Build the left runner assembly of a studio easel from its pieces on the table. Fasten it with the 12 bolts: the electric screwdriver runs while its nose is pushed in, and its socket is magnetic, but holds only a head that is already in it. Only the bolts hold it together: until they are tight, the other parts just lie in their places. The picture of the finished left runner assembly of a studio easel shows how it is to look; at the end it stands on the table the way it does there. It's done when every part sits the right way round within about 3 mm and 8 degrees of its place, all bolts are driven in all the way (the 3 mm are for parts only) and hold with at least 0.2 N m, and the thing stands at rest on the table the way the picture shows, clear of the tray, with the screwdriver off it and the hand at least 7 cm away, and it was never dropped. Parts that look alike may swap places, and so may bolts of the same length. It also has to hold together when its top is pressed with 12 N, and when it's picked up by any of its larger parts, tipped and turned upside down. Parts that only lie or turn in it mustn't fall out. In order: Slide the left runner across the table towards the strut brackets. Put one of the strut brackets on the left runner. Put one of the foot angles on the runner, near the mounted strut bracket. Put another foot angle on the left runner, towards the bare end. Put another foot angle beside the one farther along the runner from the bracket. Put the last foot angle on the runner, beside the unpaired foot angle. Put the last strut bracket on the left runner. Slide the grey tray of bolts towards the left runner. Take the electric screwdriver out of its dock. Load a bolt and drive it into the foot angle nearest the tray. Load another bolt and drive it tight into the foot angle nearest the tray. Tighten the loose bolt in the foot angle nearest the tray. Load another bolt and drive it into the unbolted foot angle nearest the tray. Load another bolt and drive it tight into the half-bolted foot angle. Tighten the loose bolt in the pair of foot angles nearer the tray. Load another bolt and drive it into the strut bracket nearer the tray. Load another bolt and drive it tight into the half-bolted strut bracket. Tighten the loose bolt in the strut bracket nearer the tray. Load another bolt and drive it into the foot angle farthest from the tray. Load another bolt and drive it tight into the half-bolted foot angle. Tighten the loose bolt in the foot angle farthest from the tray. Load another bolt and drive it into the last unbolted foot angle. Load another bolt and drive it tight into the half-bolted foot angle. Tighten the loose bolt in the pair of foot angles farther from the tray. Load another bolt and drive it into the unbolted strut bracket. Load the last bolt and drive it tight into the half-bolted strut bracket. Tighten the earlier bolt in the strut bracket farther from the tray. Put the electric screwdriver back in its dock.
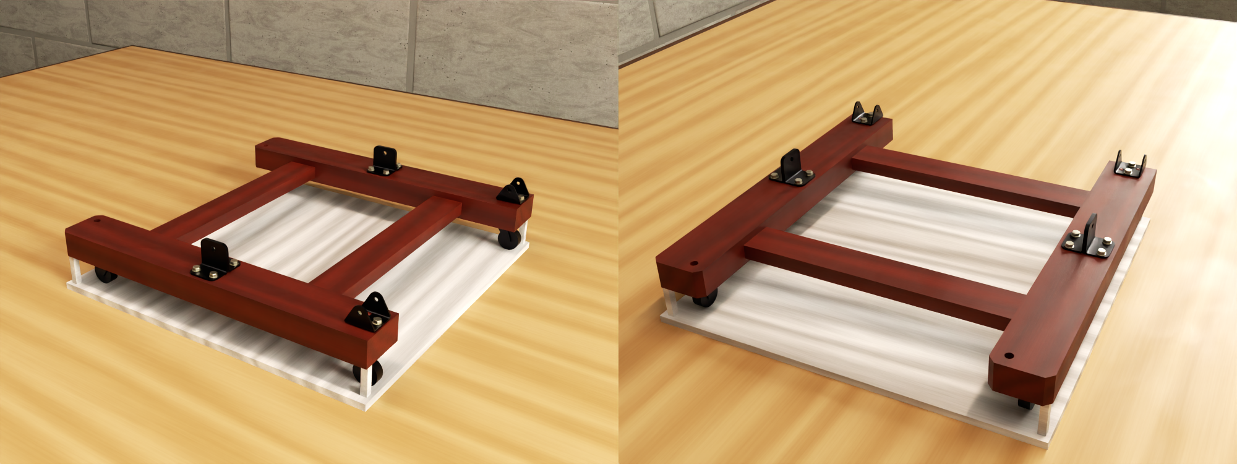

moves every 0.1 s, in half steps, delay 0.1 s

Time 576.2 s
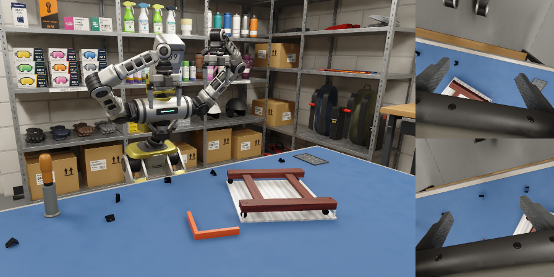C515 R453555563500600500585500552110e389533559 L507537620500600500586500552110e535516677

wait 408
R500502500 L500502500
Re496494495 Le505492503
hold
Re493486492 Le510484505
Re492482491 Le512480505
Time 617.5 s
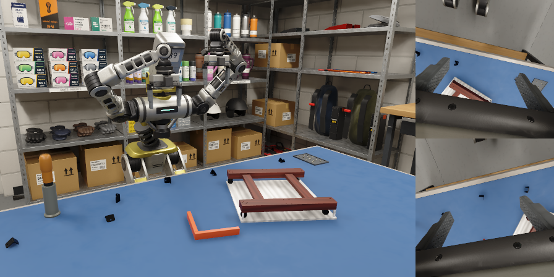C515 R453555563500600500585500552110e388532558 L506537620500600500586500552110e536515677

Re492480491 Le514476507
Re492482491 Le512478505
Re491480492 Le512476505
Re492478491 Le512474505
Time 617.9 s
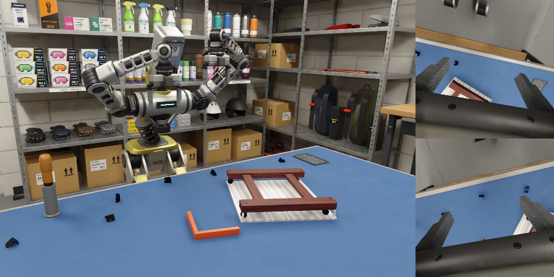C515 R453555563500600500585500552110e387528556 L507537620500600500586500552110e538510679

Re492476491 Le512472505
Re492476491 Le512470505
Re493476492 Le512472505
Re493476492 Le513472502
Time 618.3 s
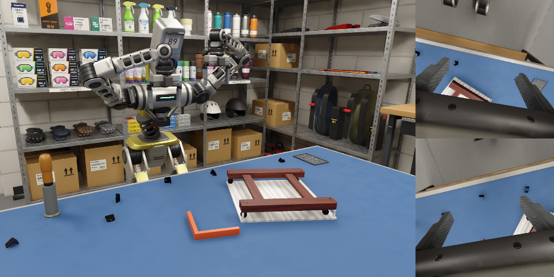C515 R453555563500600500585500552110e385523555 L507537620500600500586500552110e541504680

Re495478494 Le511474501
Re495480494 Le510476502
Le507478502
R500498500 Le506480500
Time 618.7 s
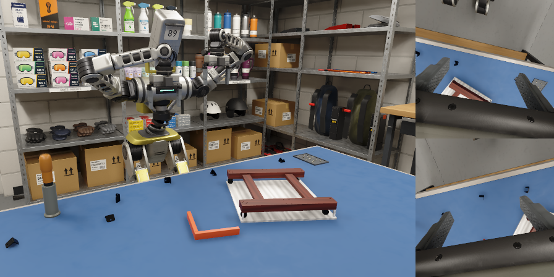C515 R453556563500600500586500552110e384518553 L507537620500600500585500552110e543498680

L500498500
Re497490497 Le504488499
L500498500
hold
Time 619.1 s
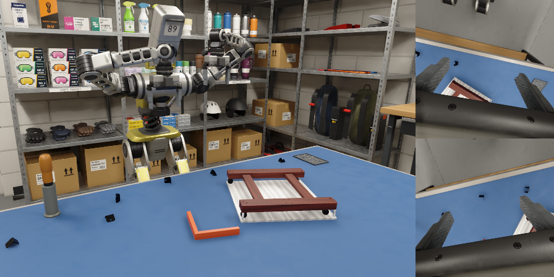C515 R453555563500600500585500552110e383516552 L507537620500600500586500552110e545495680

hold
hold
hold
hold
hold
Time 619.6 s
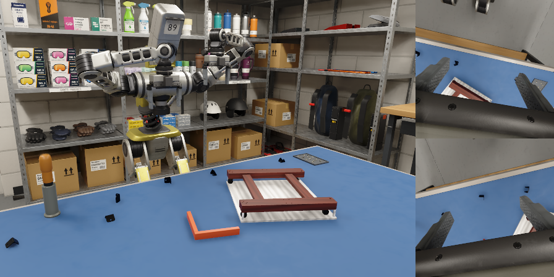C515 R453555563500600500585500552110e383515552 L507537620500600500586500552110e545495680

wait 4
R503500500 L501500502 B500500507
R513500502500496500500 L505500509500496500500 B500500519
R528500508500492500500 L511500522500492500500 B500500534
R537498512500490500500 L515500529500490500500 B500500547
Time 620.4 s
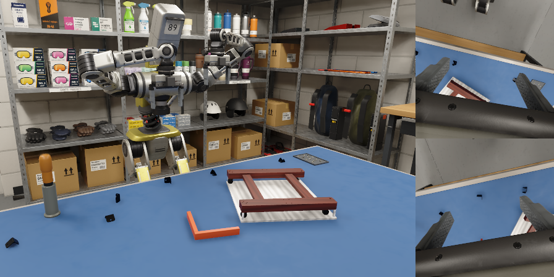C515 R457555564500600500583500555110e387515551 L508537623500600500583500555110e545495684

R537500515500488500500 L514500531500488500500 B500500558
R532500515500490500500 L509500529500490500500 B500500565
R526500512500492500500 L505500524500492500500 B500500569
R518500508499494498500 L503498519500494500500 B500500570
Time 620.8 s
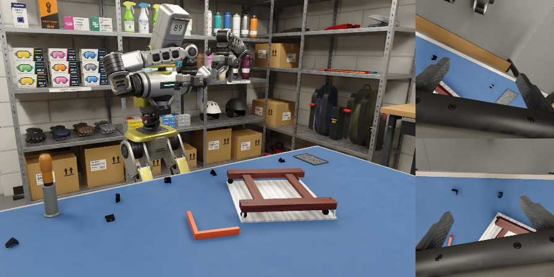C515 R480555573500600501567500574110e414515547 L515537643500600500567500574110e540498709

R508500506 B500500568
R498498501500500500500 L500500500 B500500563
R492500494500502500500 L499500493500502500500 B500500555
R487500485500506500500 L500500484500506500500 B500500544
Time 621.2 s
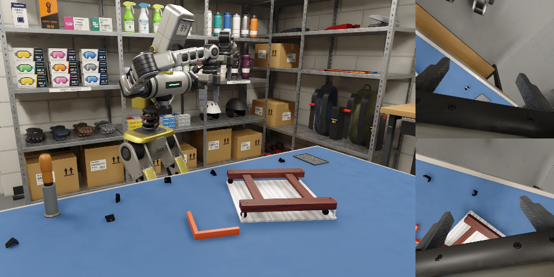C515 R499555587500600500548500588110e441514547 L517537663500600500548500588110e527499733

R480500480500508500500e474496485 L502500475500508500500 B500500531
R475500474500510500500 L501500467500510500500 B500500516
R472500471500512500500 L501500465502512499500 B504500504
R474500473500510500500 L501500467502510499500 B515500499
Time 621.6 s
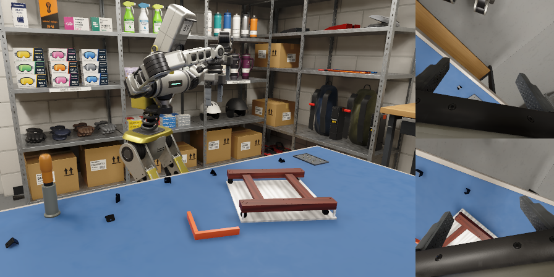C515 R503555590500600500544500590110e448514545 L517537667500600499544501590110e521497738

R483500480500506500500 L503500476500508500500 B531500499
R494502490501504502500 L505502488 B544500500
R500502494 L506502495 B552500500
B553500500
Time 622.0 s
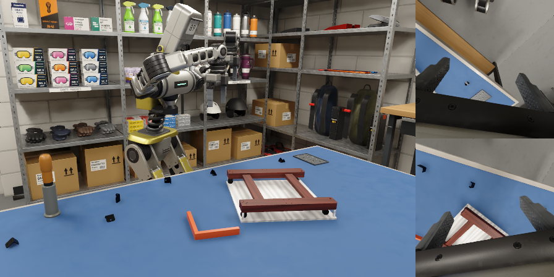C515 R509555580500600500549500587110e453515536 L528537656501600500549500587110e533495727

B548500500
B538500500
B523500500
L496498501 B508500498
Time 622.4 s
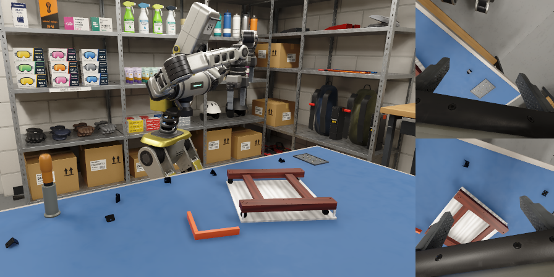C515 R527555569500600501550500587110e471515526 L547537645500600500549500587110e551495716

R492498499499502498500 L495498497500502500500 B500500490
R484498490499506498500 L497498487500506500500e497490487 B500500476
R476500479500508500500 L500500473500508500500 B504500461
R470502475500510500500 L498500464500510500500 B507500449
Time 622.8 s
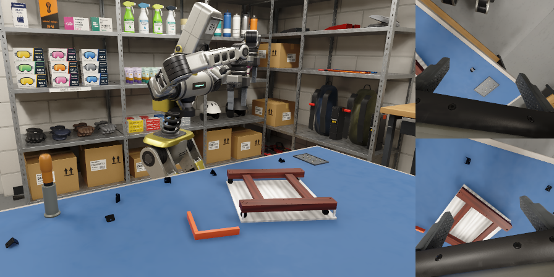C515 R525555565500600500554500584110e467515524 L548537640500600500554500584110e555494710

R470500478500510500500 L497500466500512500500 B508499440
R471500482500510500500 L495500473500510500500 B509499433
R477500488500508500500 L494500478500508500500 B509500430
R485500495 L497500487 B508500430
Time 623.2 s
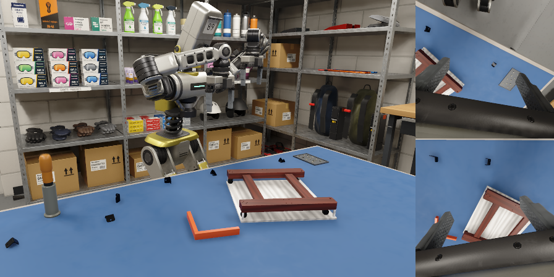C515 R505555550500600500574500567110e441517521 L547537616500600500574500567110e568492684

R494498500500502500500 B508499434
R501498502500500500500 L500500503 B507499440
R513500502501496502500 L505500509500498500500 B506500450
R524500506500494500500e521490500 L510500518500494500500 B505500462
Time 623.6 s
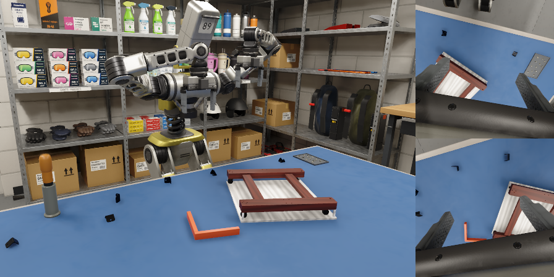C515 R486555540501600500587500549110e417517527 L541537595500600500587500549110e576491658

R532500506500492500500 L515500527500490500500 B503500476
R538500507500488500500 L518500530500488500500 B501500490
R539500508500488500500 L518500530498488501500
R533500508500490500500 L514500525500490500500
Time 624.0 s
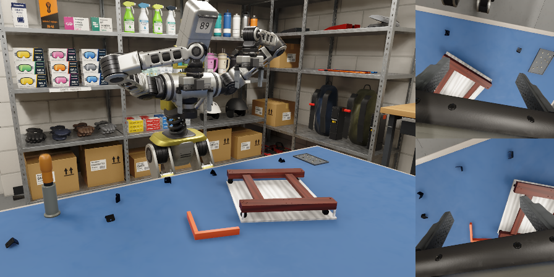C515 R485555539500600500588500548110e415516529 L541537593500600500588500548110e580493653

R520500504 L508500515
R507500502500498500500 L502500506500498500500
hold
R500500500
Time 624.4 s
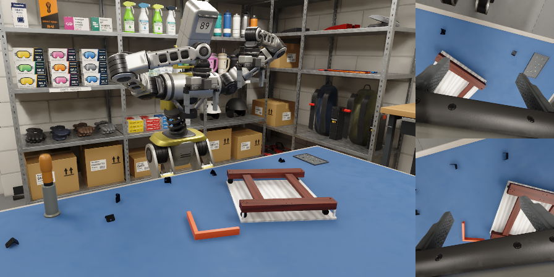C515 R490555540500600500585500552110e420515529 L543537597500600500585500552110e582495657

hold
hold
hold
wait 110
L502502499500498500500
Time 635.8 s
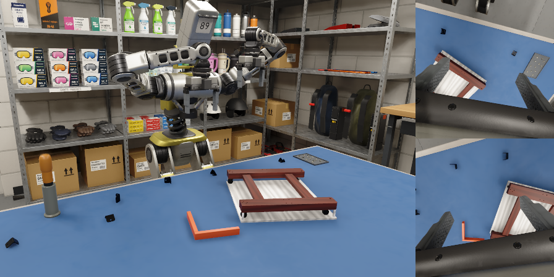C515 R490555540500600500585500552110e420515529 L543537597500600500585500552110e582495657

L506510492500496500500
L514522483500490500495
L523536472500482500500
R503504500500504500500 L531550462500478500494
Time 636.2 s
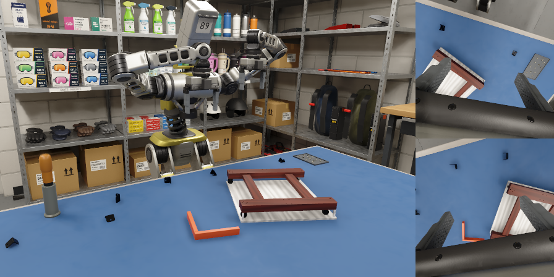C515 R490555540500600500585500552110e420515529 L546541594500600500582500557105e582495656

R508512501500514500500 L538560456500474500500
R518526500500528500492 L542566450500470500495
R531542499500548500500 L542568448499468498500e505512466
R541556499500566500493 L542570448499468498495
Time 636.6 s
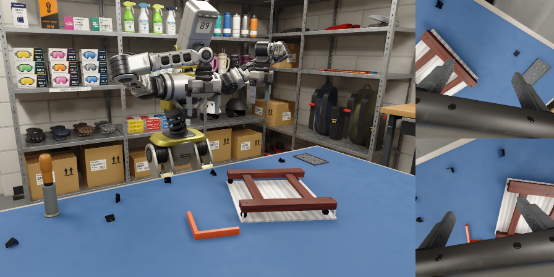C515 R493559540500600500593500538102e422516528 L554554584500600501568500573095e585499650

R548566498500578500500 L543570446500468500500
R552572499500584500493 L545568445500468500495
R554572501499586498500e552514499 L546566446499468498500
R555572502499586498493 L545566448499468498495
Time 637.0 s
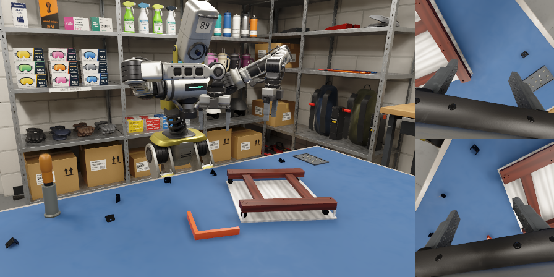C515 R504574540500600501598500478088e432519527 L563570572500600501548499588085e586504641

R555572502499586498500 L542566448497468500500
R555572500500586500492 L542566448497470500496
R555572500499586498500 L542566448499470498500
R552570499499582498495e555526511 L542566445499468498495
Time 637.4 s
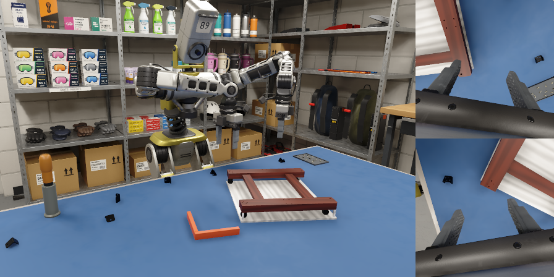C515 R516590540499600500564501423073e444524528 L573584561500600500526500597076e586510631

R547564499499576498500 L542566442499468498500e495556449
R537554500499564498500 L541566446498470501496
R526538499499544498500 L537560454498472501500
R516520500500526497500 L529546464499478498500
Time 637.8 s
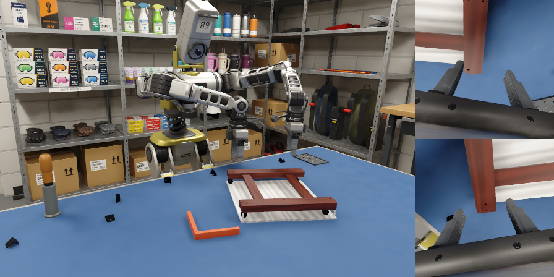C515 R526604540500600500516500401068e456530530 L582599549500600501502499600067e584522619

R506508500 L517530474499486498500
R502502499500502500503 L510518484497492500500
hold
R500500500500500500495 L502500499500498500503
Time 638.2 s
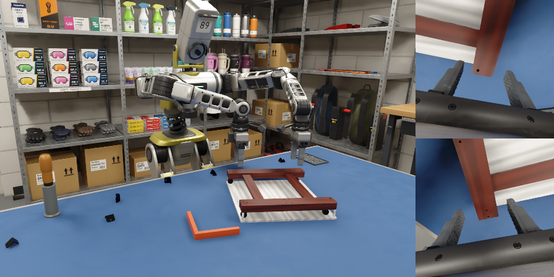C515 R527606539500600500508500400071e458532531 L586606544500600500492500600067e582529613

hold
L499500498500500500496
hold
hold
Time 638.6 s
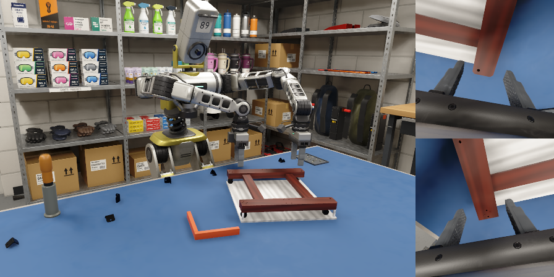C515 R527606539501600500508500400066e458532531 L586606544500600500492500600066e582529613

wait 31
R500502500 L500502500
R498508501 L501508502
R498516501 L503516503
R498526501500498500500 L504524502
R498534501 L503530500
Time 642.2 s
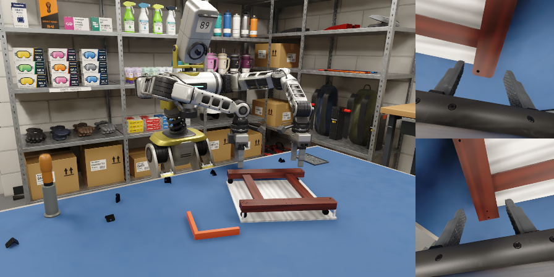C515 R527607539501600500508500400066e458533531 L586607544500600500492500600066e582530613

R498538501 L501536502
R500536503 L501534502
R500530500 L502530499
R500522500 L502522499
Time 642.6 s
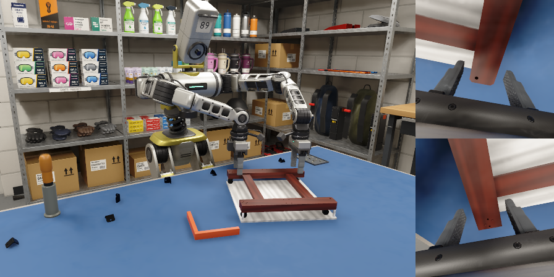C515 R527615540500600500509500400066e459537531 L586615544500600500492500600066e582534612

R500516500 L500516500
R500510500 L500508500
hold
hold
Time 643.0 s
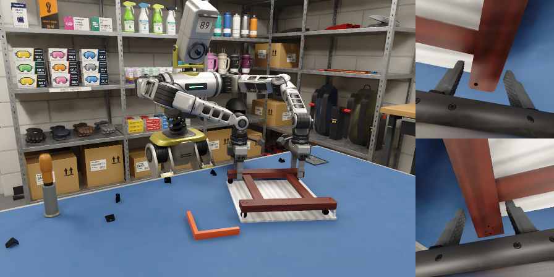C515 R527619540501600500509500400066e459539531 L587618544500600500492500600066e581536611

R500498500500500500460 L500500500499500498460
R500498500500500500460 L500500500499500498460
R500500500500500500460 L501500502500500500460
R501500502500500500490 L500500500500500500490
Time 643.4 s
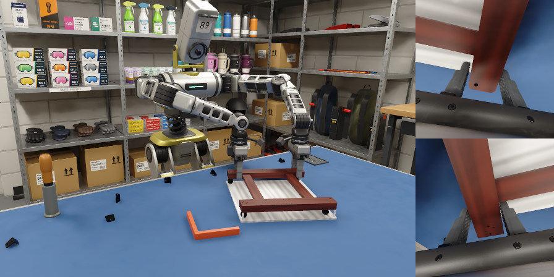C515 R527619540501600500509500400043e459539531 L586619544501600500492500600043e581536611

R501500502500500500490 L500500500500500500490
R501500502500500500490 L500500500500500500490
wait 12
R500500503
R501500507500502500500 L501500504
R500500516 L501500507500502500500
R501500528500506500500 L502500514500506500500
R503500540500508500500 L504500520500508500500e508488512
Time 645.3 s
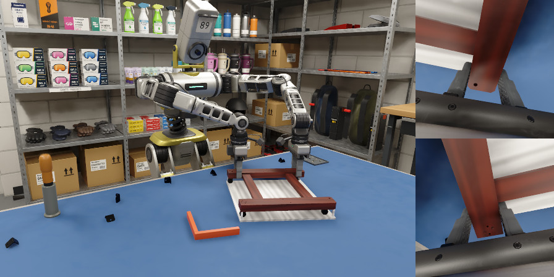C515 R527619541501600500507500400043e459539531 L586619545501600500493500600043e582536612

R504502547500510500500e515492508 L505500524500510500500
R502502554500510500500 L504500529500510500500
R502502560500512500500 L504500531500512500500
R503502561500512500500 L504500531500512500500e520504533
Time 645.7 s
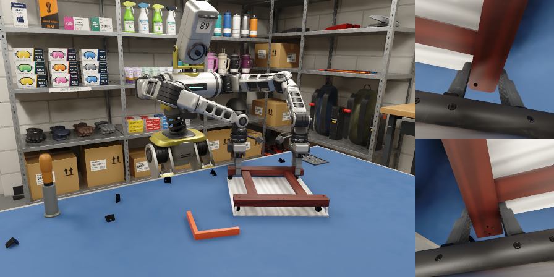C515 R528619551501600500500500400043e462538532 L587619551501600500501500600043e584533615

R503502561500512500500 L504500531500512500500
R504502560500512500500 L505500530500512500500
R505504557500512500500 L504500529500512500500
R505502557500512500500 L504500529498512501500
